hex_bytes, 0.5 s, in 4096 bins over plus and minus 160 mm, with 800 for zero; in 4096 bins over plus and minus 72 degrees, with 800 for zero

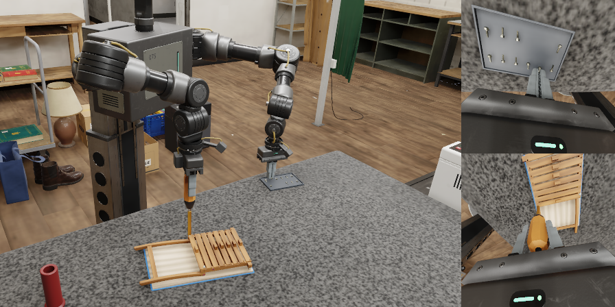R -83 632 1042, 0 100 0, 30 0 -95, 31. L 198 809 1463, 0 100 0, -93 0 -37, 2. Base. Camera 829, 2 44 90, 100 -5 0

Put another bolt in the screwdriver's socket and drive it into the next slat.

7F67F9826800800800FFF9B29EA61A7D6933916F81800800800
